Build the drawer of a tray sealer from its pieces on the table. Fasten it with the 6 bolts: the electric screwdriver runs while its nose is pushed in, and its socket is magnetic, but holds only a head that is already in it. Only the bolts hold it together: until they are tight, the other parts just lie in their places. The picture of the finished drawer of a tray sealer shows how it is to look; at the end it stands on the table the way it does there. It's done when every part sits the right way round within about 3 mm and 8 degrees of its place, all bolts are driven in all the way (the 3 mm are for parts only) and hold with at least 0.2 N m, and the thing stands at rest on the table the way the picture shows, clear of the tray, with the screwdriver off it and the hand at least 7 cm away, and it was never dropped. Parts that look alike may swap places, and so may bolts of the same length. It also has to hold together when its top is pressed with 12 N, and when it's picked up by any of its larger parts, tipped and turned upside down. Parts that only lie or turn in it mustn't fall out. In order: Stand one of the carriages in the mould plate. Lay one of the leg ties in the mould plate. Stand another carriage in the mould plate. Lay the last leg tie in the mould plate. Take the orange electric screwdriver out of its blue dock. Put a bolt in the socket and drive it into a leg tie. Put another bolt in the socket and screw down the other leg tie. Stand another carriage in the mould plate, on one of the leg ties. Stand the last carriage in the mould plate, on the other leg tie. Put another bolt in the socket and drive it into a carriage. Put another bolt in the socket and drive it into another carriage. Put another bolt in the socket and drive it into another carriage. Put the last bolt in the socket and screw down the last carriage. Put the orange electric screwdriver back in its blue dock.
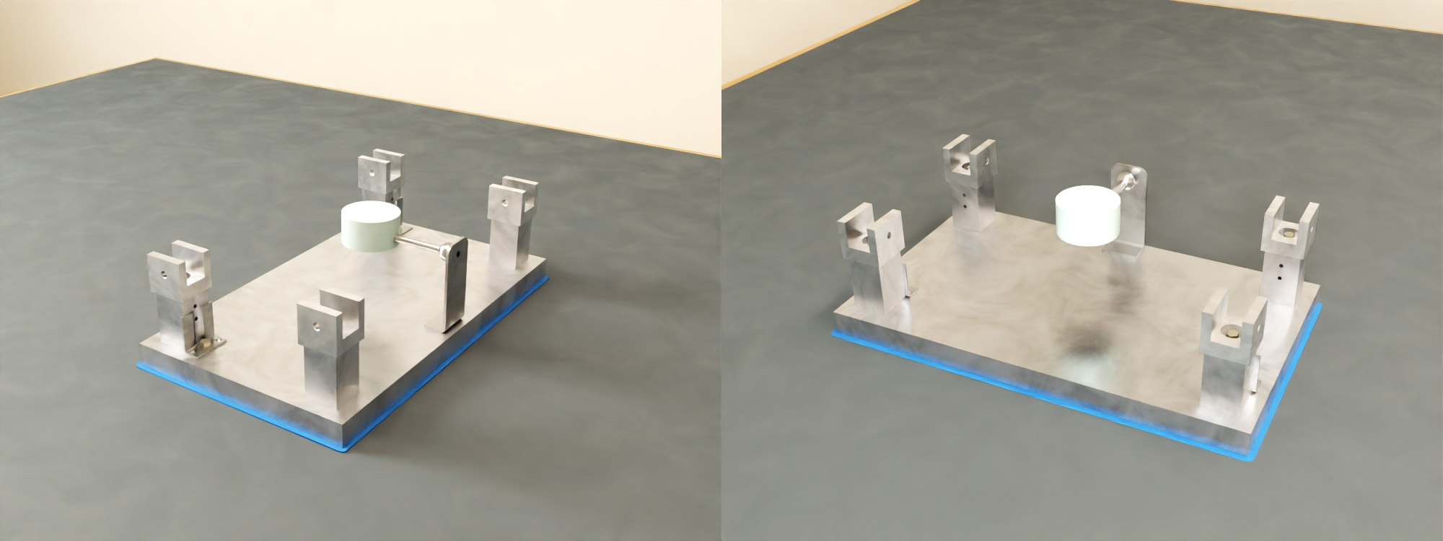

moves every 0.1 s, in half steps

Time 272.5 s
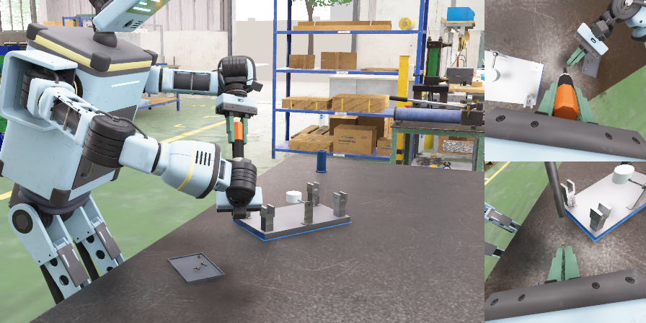C513 R496620594494564577600500508003e428559538 L496577617504589454414480453030e490545717

R500500500500502500500 L491526477496500500500
L497512490
hold
hold
hold
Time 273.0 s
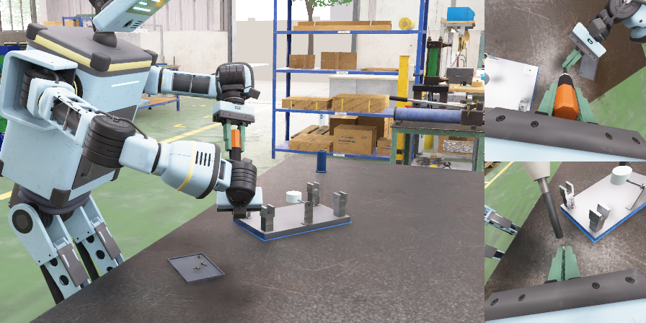C513 R496620594495564577600500507003e428559537 L495580614504588453414479454030e490548715

hold
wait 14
L500498500497500499500
hold
R500498500
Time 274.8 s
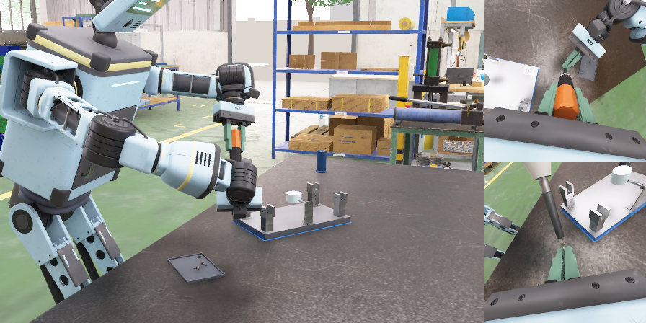C513 R496620594495564577600500507003e428559537 L495580614504588452414479454030e490548716

R499496503
R498494504
R499492505
R500490504
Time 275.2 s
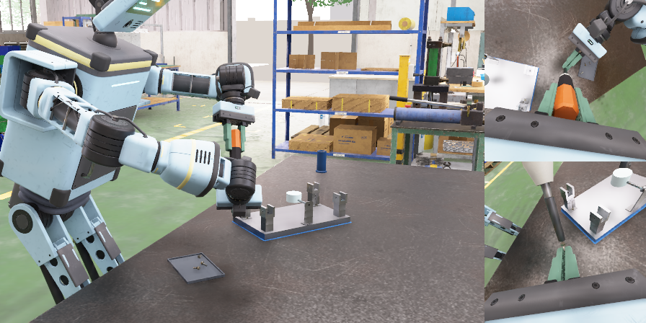C513 R496618595495564577600500507003e428558537 L495580614504588452414479454030e490548716

R501490502
R500494500
R498496501
R499496503
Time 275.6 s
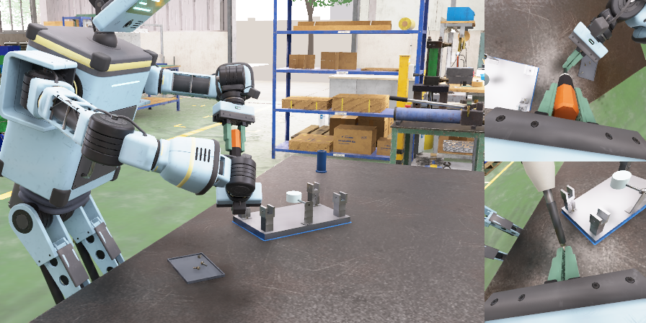C513 R496617595495564577600500507003e428558537 L495580614504588452414479454030e490548716

R501496502
R501496502
hold
R499496503
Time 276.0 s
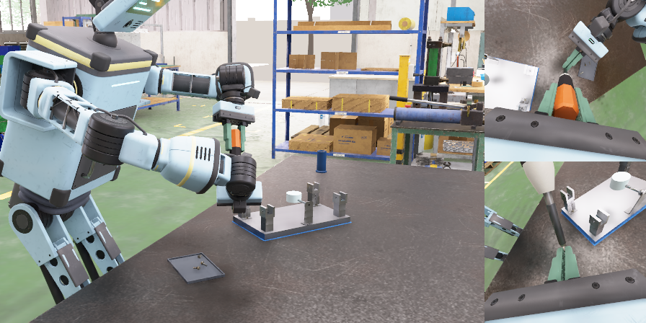C513 R496616595495564577600500507003e428557537 L495580614504588452414479454030e490548716

hold
hold
L500500500500500500500
hold
hold
R501498502
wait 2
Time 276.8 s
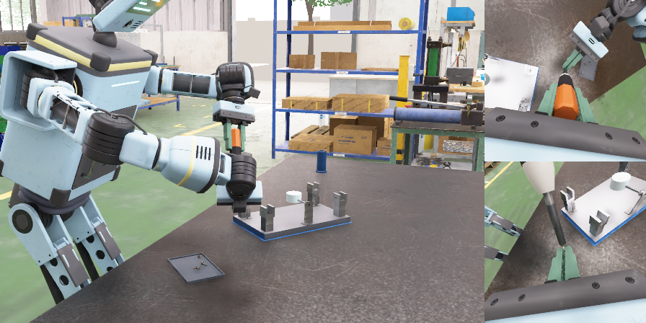C513 R496616595495564577600500507003e428557537 L495580614504588452414479454030e490548716

hold
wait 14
R498494504
R499492505
R500488507
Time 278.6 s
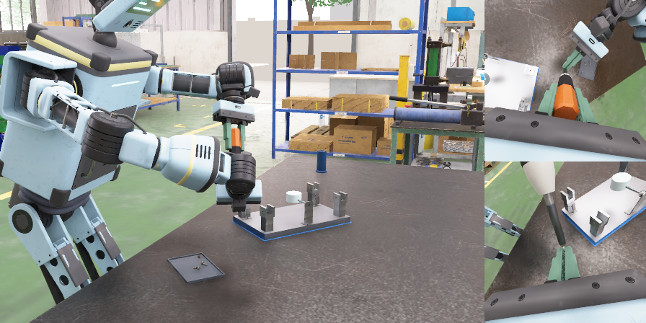C513 R496616596495564576600500507003e428557536 L495580614504588453414479454030e490547716

R499488510
R500488507
hold
R500492504
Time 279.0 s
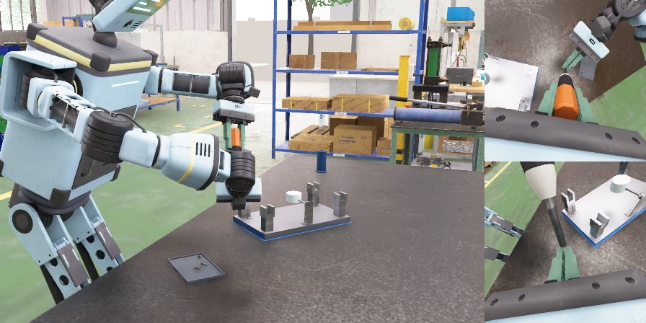C513 R496615596495564576600500506003e427556536 L495580614504588453414479454030e490547716

hold
R499498503
R499502498
R499504498
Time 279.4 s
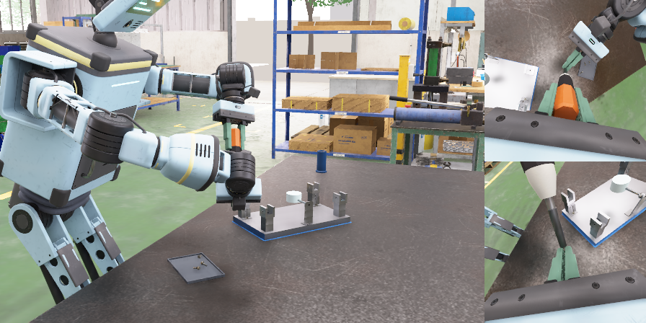C513 R496615596495564577600500507003e427556536 L494580614504588452414479454030e490547716

R499504498
hold
hold
hold
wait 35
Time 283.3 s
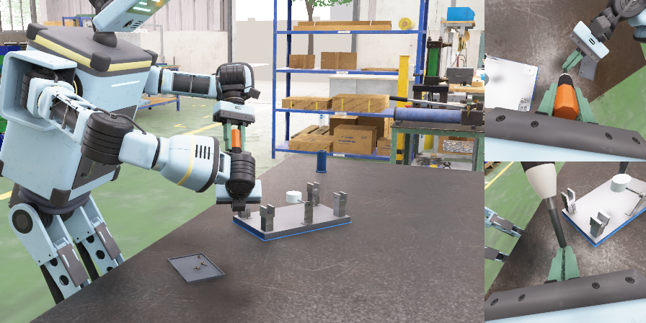C513 R496615596495564577600500507003e427557536 L495580614503588452414478454030e490548716

R500500500500500500515
R500500500500500500512
hold
hold
R499500498
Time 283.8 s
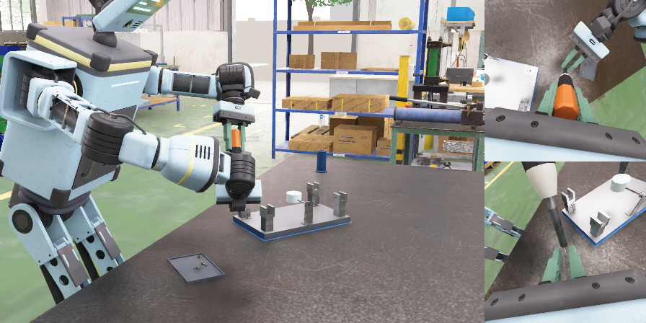C513 R496615596495564577600500507015e427557536 L495580614504588452414479454030e490548716

R498492485496498498500
R494488469492494493500 L499496503
R480500458478484483500 L502482508502500499500
R466520453464476474500e477464472 L511470515507500500500
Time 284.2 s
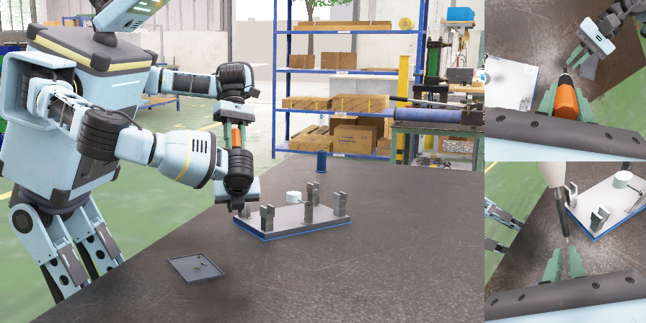C513 R494615590495570571599494513015e425554533 L495579615504588453414479454030e490547716

R462530455461470472500 L538476510524500502500
R464534458460468475500 L565490504539500503500
R470534460464470482500 L571498498543500503500
R473526465468472484500 L565500497539500500500
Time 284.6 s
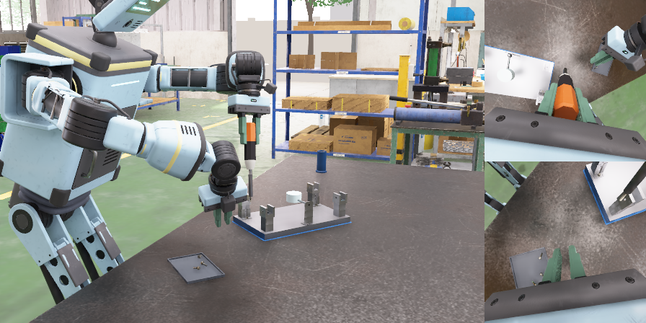C513 R486622580497588547591483538015e420548529 L507576616501597477414489450030e489537703

R473522469470474488500 L559500498535500501500
R468524465467470487500 L547508501528500500500
R462530458460462486500e494476494 L528520500519500501500
R463538457457462490500 L513520499
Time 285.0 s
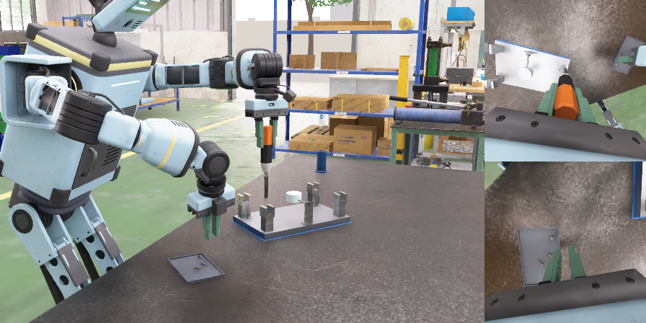C513 R479628572498598521577488563015e418543527 L517579616500600498414499449030e484533687

R469546458461464493500 L504508500502500499500
R477548472473474497500
R486540487487488498500
R494526497496496500500
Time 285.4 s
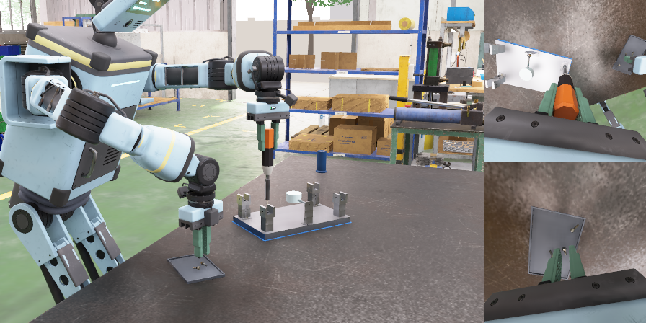C513 R474637566500600500563500578015e419544527 L517580616501600499414500449030e484534686

R497510499
hold
hold
L500498500
hold
R500500500
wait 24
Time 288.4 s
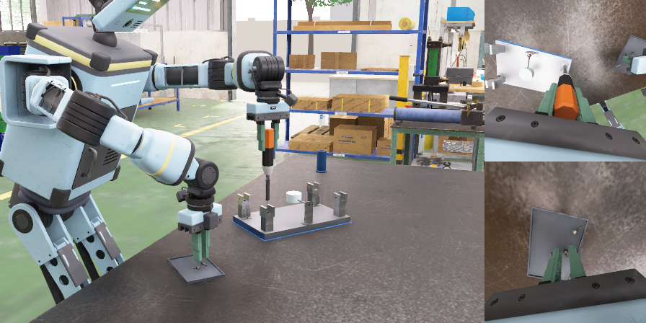C513 R474639566500600500562500578015e419545528 L517580616500600499414500449030e484534686

R500506500500502500500 L500504500
R500512500 L499512503
R500514500 L499520503
R500510500 L500520500
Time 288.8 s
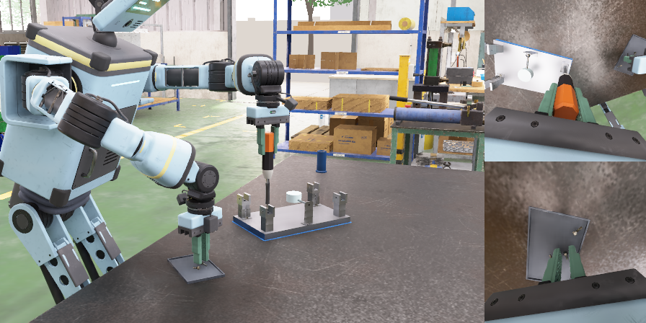C513 R474641566500600500563500578015e420546528 L517583616501600499414500449030e484535687

R500508500 L500516500
R499506498 L500512500
R497506499 L500510500
R498504501 L499506498
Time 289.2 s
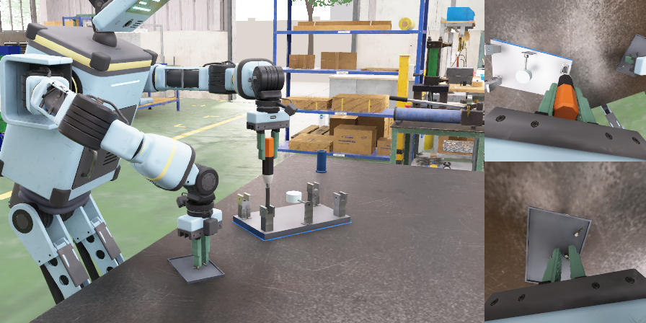C513 R474642566500600500563500578015e420547528 L517586616501600499414500449030e484537687

L500502500
R500502500500500500486 L500502500
hold
L500500500
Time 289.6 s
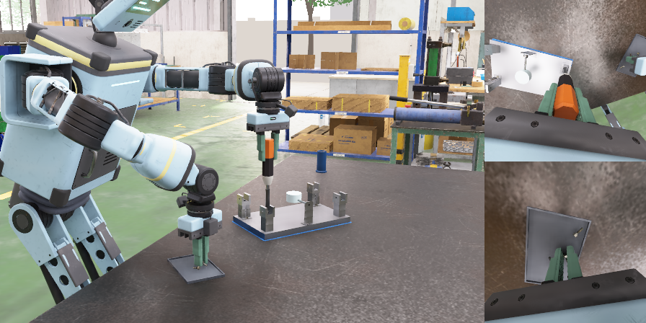C513 R474642566500600500563500578008e420547528 L517587616500600499414500449030e484537687

L500500500
R497502499
R493502504 L500502500
R484502509 L502502499
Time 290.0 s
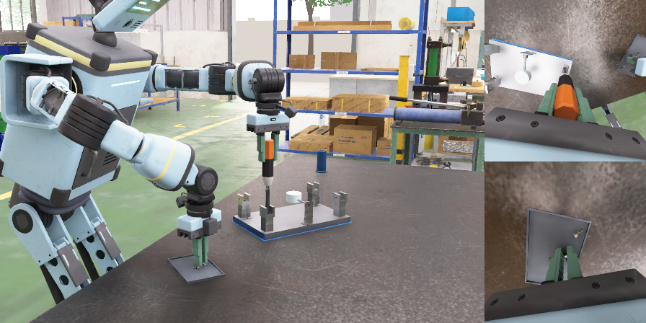C513 R473642566500600500563500577008e420547528 L517588616500600499414500449030e484538687

R480502514
R482502513
R483502514
R484502512
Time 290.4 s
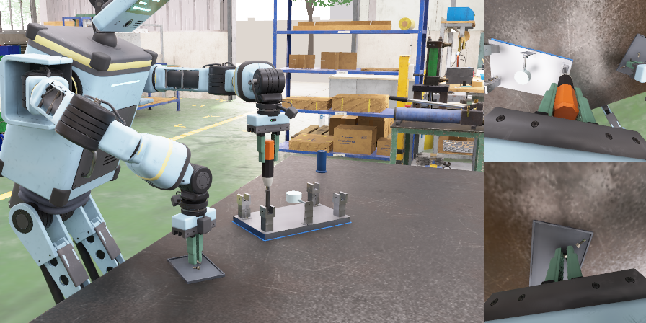C513 R469642569500600500563500577008e419547528 L517588616500600499414500449030e484538686

R491502508
R495502503500500500515
R497502502500500500507
hold
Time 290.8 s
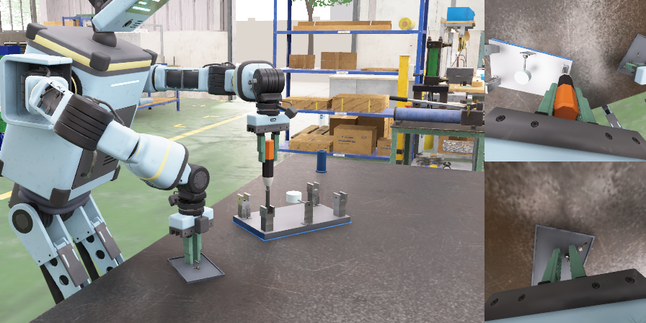C513 R468642569500600500563500577015e418547527 L517588616500600499414500449030e484538686

L500498500
hold
hold
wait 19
L500502500
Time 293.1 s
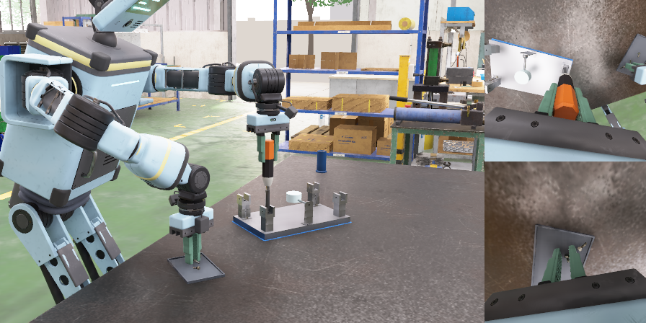C513 R468642569500600500563500577015e418547527 L517588616500600499414500449030e484538687

L500508500
L500512500
L502512499
L502514499
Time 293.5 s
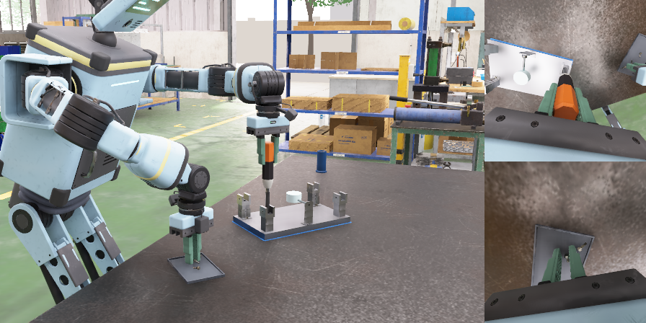C513 R468642569500600500563500577015e418547527 L517590616500600499414500449030e484539686

hold
L500510500
L502512499
L502512499
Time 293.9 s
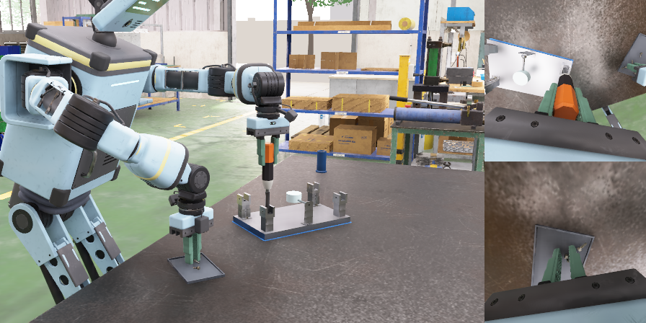C513 R468642570500600500563500577015e418547527 L517590616500600499414500449030e484539686

L502512499
hold
L502512499
L502512499
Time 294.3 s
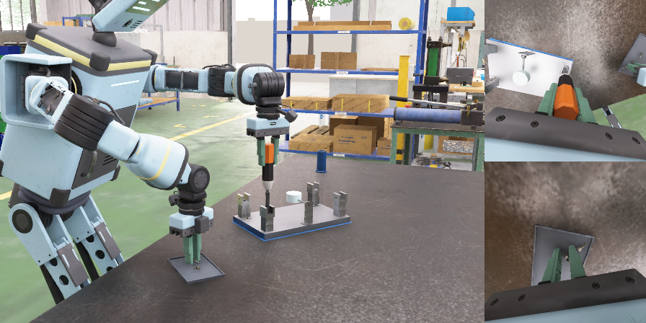C513 R468642570500600500563500577015e418547527 L517590616500600499414500449030e484539686

hold
L502514499
hold
hold
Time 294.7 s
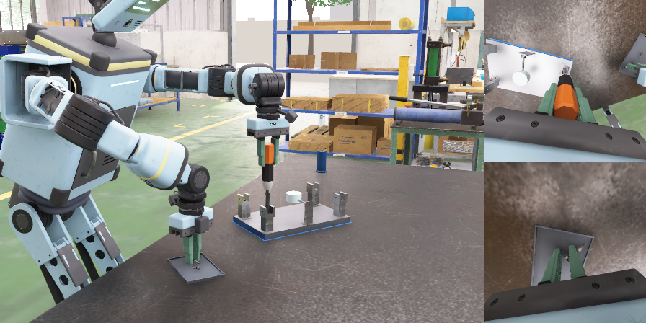C513 R468642570500600500563500577015e418547527 L517591616500600499414500449030e484539686

hold
hold
L500514500
hold
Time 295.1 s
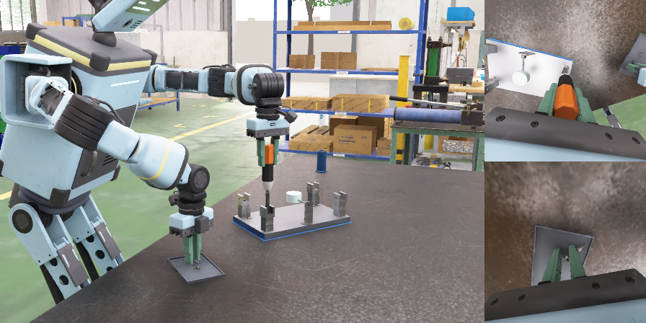C513 R468642570500600500563500577015e418547527 L517591616501600499414500449030e484540686

L502514499
L502514499500500500500
hold
hold
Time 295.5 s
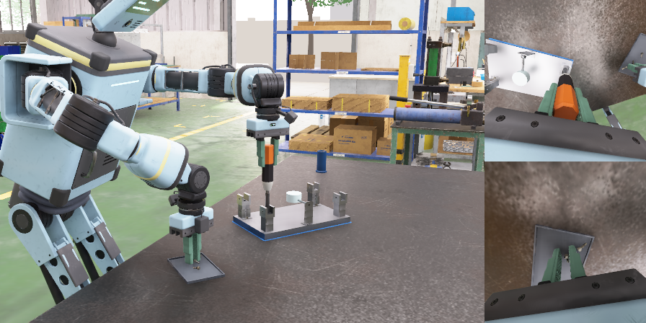C513 R468642570500600500563500577015e418547527 L517591616501600499414500449030e484540686

hold
L502514499
hold
hold
